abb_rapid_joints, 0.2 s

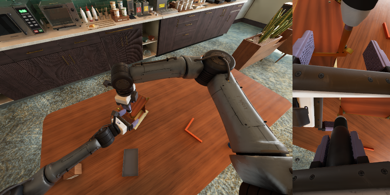R joints 99 28 -94 104 98 -88 28, 495 -74 352, 0 1 -100, 73 -68 0, 34. L joints 59 30 -88 106 14 -14 -133, 499 -64 211, 39 -88 -26, -92 -40 -1, 94. Torso joints 380. Base. Head -27 54. Camera 225 -33 760, 52 -27 -81, -45 -89 0
T_ROB_R: MoveAbsJ [98.9,28.0,-93.9,103.6,97.7,-87.8,28.3], vmax, fine, tool0;
T_ROB_R: g_MoveTo 34.1;
T_ROB_L: MoveAbsJ [58.5,30.4,-87.6,106.1,14.3,-13.8,-132.7], vmax, fine, tool0;
T_ROB_L: g_MoveTo 94.0;
Set_torso [379.9];
Set_base [0.0,0.0,0.0];
Set_head [-27.0,53.9];

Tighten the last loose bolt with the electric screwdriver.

T_ROB_R: MoveAbsJ [98.7,28.0,-94.1,103.8,97.3,-87.4,28.6], vmax, fine, tool0;
T_ROB_R: g_MoveTo 0.0;
T_ROB_L: MoveAbsJ [58.6,30.5,-87.7,106.2,14.6,-13.8,-132.6], vmax, fine, tool0;
Set_base [0.1,0.0,0.0];
Set_head [-27.1,53.9];
